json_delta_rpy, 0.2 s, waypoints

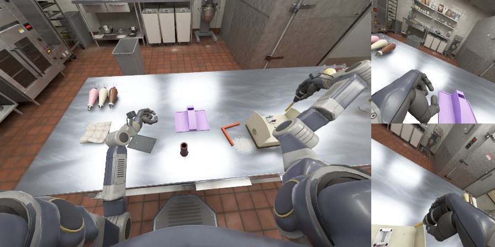R 564 -644 239, 6 -1 -100, 94 -33 6, 27, tips 14 27 124, 23 68 125, 6 69 125, -10 43 56, -22 42 51. L 545 115 164, 37 -78 -50, -90 -43 0, 3, tips 17 -34 106, 18 -60 108, 6 -43 74, -10 -40 66, -22 -39 59. Base. Camera 108 -8 674, 59 -4 -80, -7 -100 0

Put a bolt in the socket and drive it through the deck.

{"right": {"position": {"x": 0.3, "y": -0.1, "z": -12.3}, "rotation": {"roll": -0.2, "pitch": -0.1, "yaw": 0.0}, "grip": 0.12, "thumb": {"thumb_x": 4.2, "thumb_y": 29.7, "thumb_z": -11.8}, "index": {"index_x": -2.1, "index_y": -15.3, "index_z": -5.0}, "middle": {"middle_x": 0.0, "middle_y": -14.3, "middle_z": -5.2}, "ring": {"ring_x": -0.5, "ring_y": -0.4, "ring_z": 0.5}, "little": {"little_x": 0.4, "little_y": 0.1, "little_z": 0.3}}, "left": {"position": {"x": -0.4, "y": -0.2, "z": 0.3}, "rotation": {"roll": -0.1, "pitch": 0.0, "yaw": 0.0}, "thumb": {"thumb_x": 0.0, "thumb_y": -0.1, "thumb_z": 0.0}, "index": {"index_x": -0.1, "index_y": -0.1, "index_z": 0.0}, "middle": {"middle_x": 0.4, "middle_y": 0.0, "middle_z": 0.7}, "ring": {"ring_x": 0.0, "ring_y": 0.0, "ring_z": 0.1}, "little": {"little_x": 0.1, "little_y": 0.1, "little_z": 0.0}}}
